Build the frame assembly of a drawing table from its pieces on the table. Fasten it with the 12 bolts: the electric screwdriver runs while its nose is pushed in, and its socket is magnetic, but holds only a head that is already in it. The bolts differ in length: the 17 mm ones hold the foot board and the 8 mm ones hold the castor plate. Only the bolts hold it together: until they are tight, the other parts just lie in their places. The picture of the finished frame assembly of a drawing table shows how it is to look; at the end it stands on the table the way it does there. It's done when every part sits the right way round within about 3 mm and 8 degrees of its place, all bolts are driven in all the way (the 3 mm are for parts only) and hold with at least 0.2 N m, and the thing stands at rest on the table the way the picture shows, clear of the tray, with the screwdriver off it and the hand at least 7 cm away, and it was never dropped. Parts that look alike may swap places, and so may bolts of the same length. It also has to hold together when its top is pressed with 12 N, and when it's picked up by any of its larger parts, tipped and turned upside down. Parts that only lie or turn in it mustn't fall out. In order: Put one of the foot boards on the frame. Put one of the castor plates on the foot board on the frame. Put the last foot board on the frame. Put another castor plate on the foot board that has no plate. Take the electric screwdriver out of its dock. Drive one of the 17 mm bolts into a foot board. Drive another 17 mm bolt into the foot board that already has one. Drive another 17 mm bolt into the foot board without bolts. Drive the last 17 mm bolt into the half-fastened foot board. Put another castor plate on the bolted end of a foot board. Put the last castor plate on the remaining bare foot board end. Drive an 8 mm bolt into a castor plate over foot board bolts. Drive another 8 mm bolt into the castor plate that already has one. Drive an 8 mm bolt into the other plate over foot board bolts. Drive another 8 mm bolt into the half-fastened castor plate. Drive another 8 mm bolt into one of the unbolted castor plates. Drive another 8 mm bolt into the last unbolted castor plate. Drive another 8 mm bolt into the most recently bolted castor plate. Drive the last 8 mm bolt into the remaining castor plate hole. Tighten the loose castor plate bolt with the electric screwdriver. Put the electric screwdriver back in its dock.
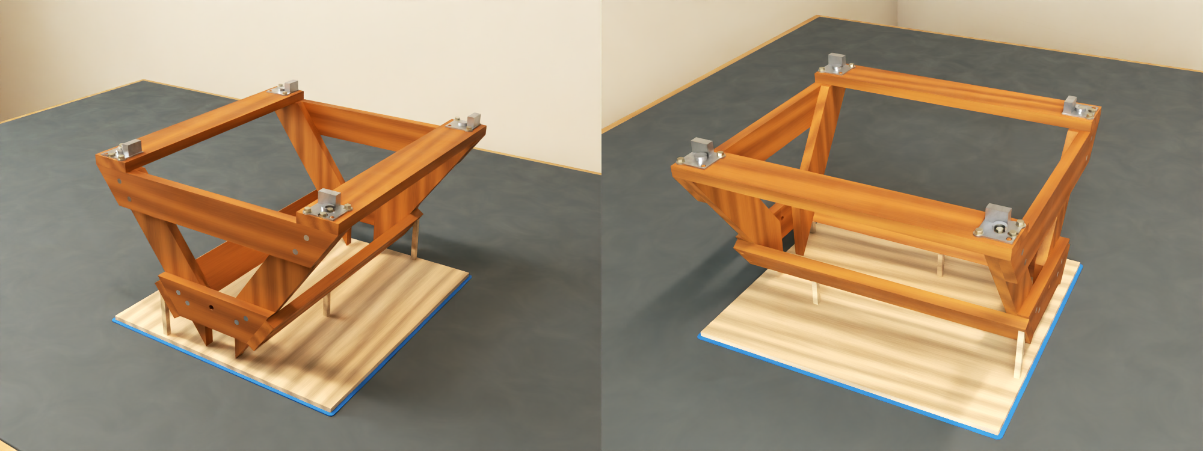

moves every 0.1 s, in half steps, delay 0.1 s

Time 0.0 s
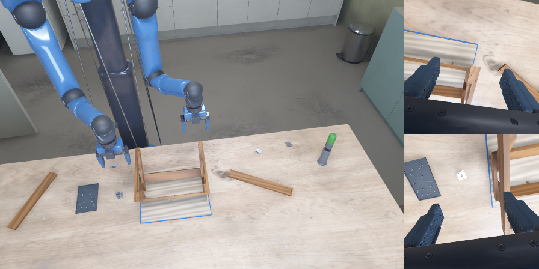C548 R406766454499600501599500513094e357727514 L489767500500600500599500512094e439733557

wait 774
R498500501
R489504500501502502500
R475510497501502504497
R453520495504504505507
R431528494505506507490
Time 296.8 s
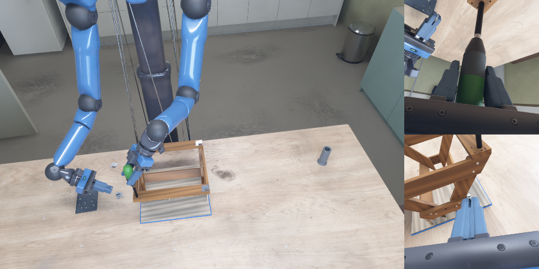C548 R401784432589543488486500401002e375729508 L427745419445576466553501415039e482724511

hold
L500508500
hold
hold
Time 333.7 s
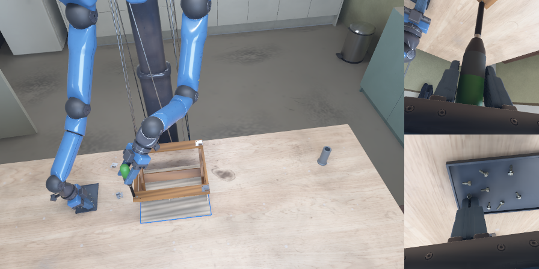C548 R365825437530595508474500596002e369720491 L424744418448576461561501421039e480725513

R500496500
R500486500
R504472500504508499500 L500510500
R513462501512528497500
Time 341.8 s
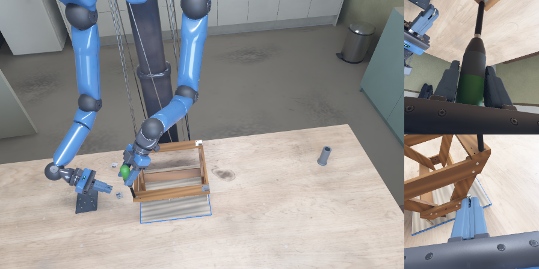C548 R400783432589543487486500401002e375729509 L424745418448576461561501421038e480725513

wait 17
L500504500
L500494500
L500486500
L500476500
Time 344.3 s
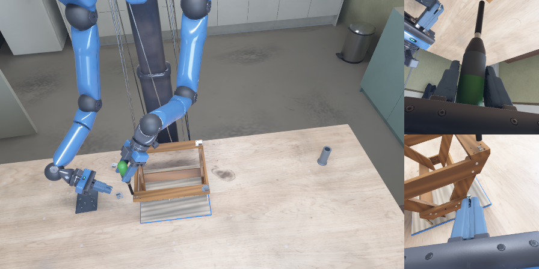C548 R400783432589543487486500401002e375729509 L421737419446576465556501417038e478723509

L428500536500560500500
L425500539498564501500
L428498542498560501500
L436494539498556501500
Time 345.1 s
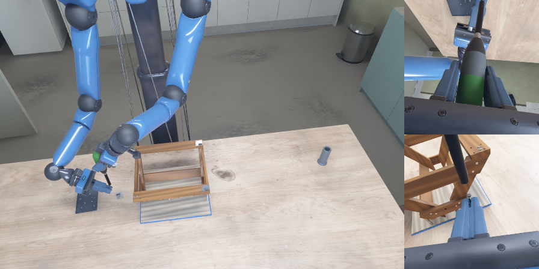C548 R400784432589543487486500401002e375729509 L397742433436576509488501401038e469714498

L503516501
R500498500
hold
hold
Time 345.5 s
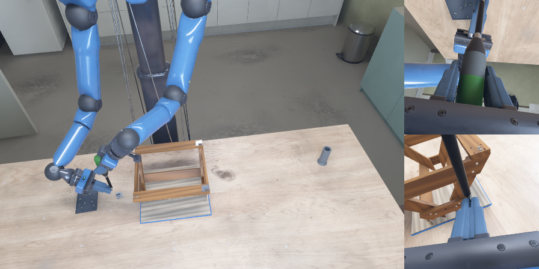C548 R400783432589543487486500401002e375729508 L397744433436576509488501401038e469714499

hold
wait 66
L500498500
L499500498
L499502498
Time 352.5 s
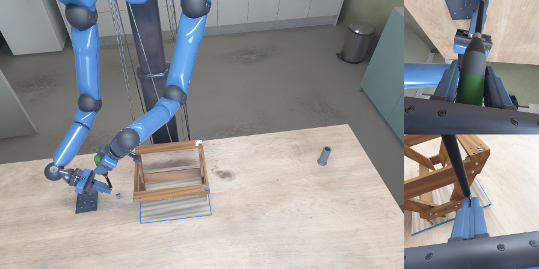C548 R400783432589543487486500401002e375729508 L397744433436576509488501401038e469714499

hold
L501500502
L503500501
L503500501
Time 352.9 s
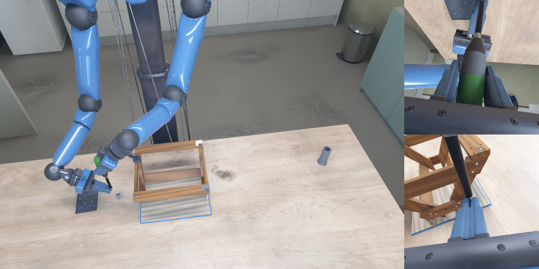C548 R400783432589543487486500401002e375729508 L397745432436576508488501401038e469714499

L501502502
hold
hold
L501500502500504500500
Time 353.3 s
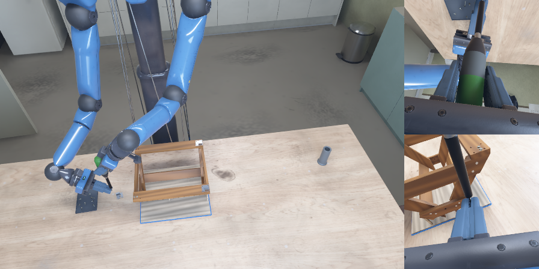C548 R400784432589543487486500401002e375729508 L397745432436576508488501401038e469714499

L501500504500510500500
L501500504500512500500
L501500502500512500500
L501498502500514500500
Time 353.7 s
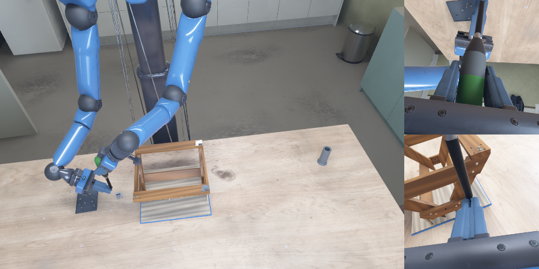C548 R400783432589543487486500401002e375729508 L398746433436576513481500402038e469713497

L501498502500512500500
L501498502500508500500
hold
hold
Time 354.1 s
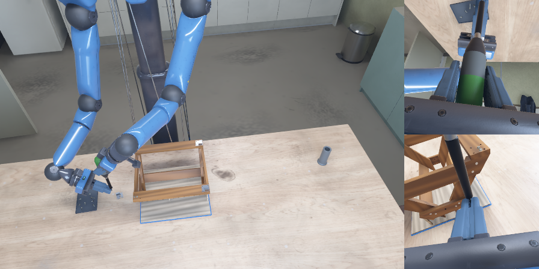C548 R400783432589543487486500401002e375729508 L398746433437576518474501404038e468711495

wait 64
R501500502500500500514
R501500502500500500507
hold
hold
hold
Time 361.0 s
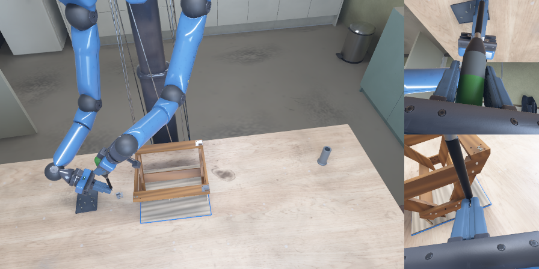C548 R400784432589543487486500401013e375729509 L398746433438576518474501404038e468711495

hold
L501492502
L501482502
L501468502
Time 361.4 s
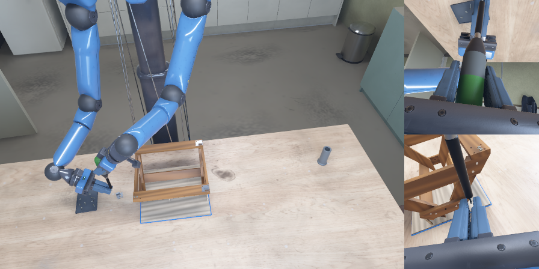C548 R400784432589543487486500401007e375729509 L398745433438576518474501404038e468711495

L501452504
L508454525502498499500
L519472557506494498500
R499500503496496501500 L528488579506490498500
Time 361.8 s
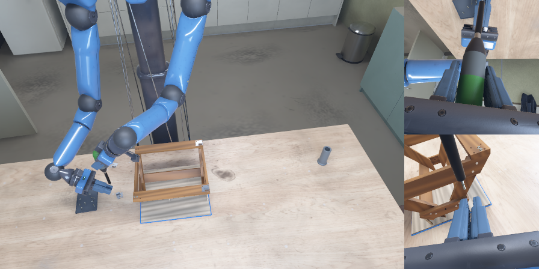C548 R400784432589543487486500401007e375729508 L400736439438577517476502403038e469714498

R496504506489490504500 L532492589505488496500
R491510510477480512500 L533492592505486496500
R484518513464468517500 L533492592503484497500
R478522515456460520500 L532490591501482497500
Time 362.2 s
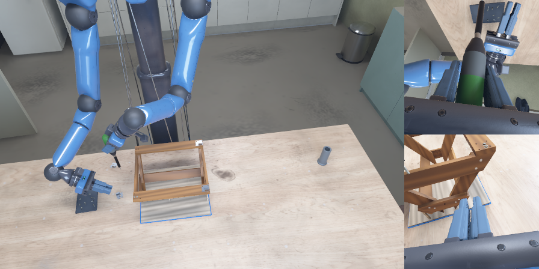C548 R398786434587548493502482402007e375728507 L407734459439578512487505401038e476725515

R476524516454454519500 L533488588499482498500
R476526516454452519500 L533488586497482503500
R474524517453452517500 L529492583496484506500
R475524519452452515500 L523504568495488504500
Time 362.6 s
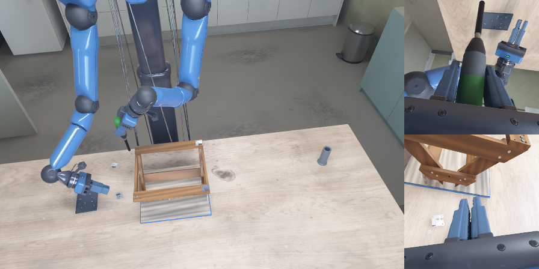C548 R393792437580559504539452421007e373727504 L414732477437577501501503400038e484732534

R477526518452450515500 L515522542497492503500
R476526516452448515500 L506532519
R475526512454450514500 L501530504
R477526512456450514500 L501518497500500500500
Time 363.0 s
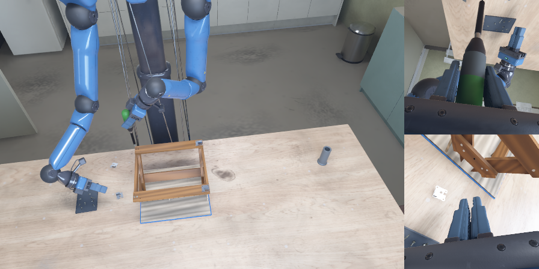C548 R388797441572569509565437457007e374727505 L416737483435576498505501400038e490733543

R477526512456448514500 L501506497
R477524512455446512500
R477524512455446512500
R477524512458446513500
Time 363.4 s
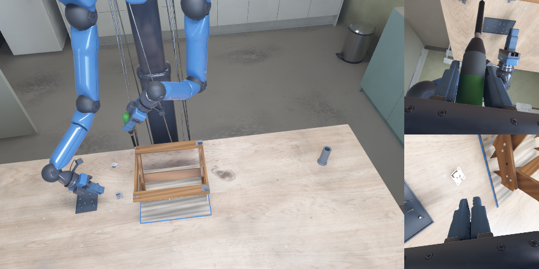C548 R383803443561578510578438508007e375728507 L416739482435576498505501400038e490733544

R477522512458444513500
R475522508460444512500
R475522508460444514500
R475522508462442513500
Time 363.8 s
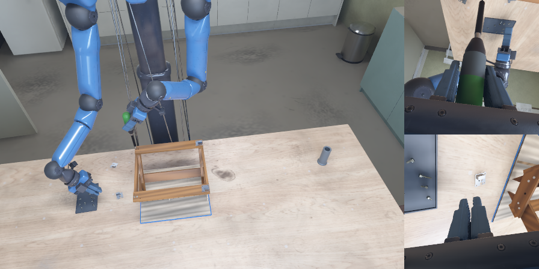C548 R377808445550586508569455558007e376730511 L416739483435576498505501400038e490733544

R477522507462442513500
R477522507463442515500
R475522508465442514500
R477528507469448515500
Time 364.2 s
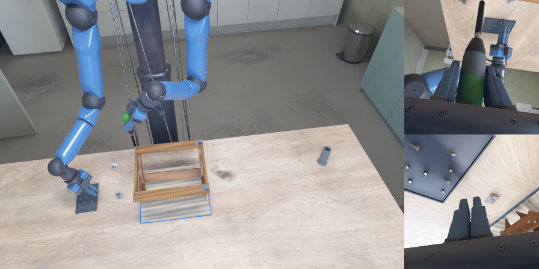C548 R372813447538592502537483591007e378731516 L416739483435576498505501400038e490733544

R480534504477458512500
R488538503486472508500
R496532501493488503500
R501520502
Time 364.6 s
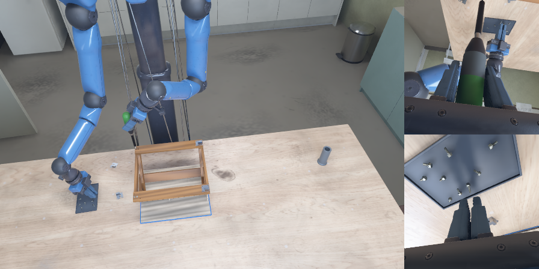C548 R369821448532595497512499599007e378731516 L416739483435576498505501400038e490733544

R500508500
hold
hold
hold
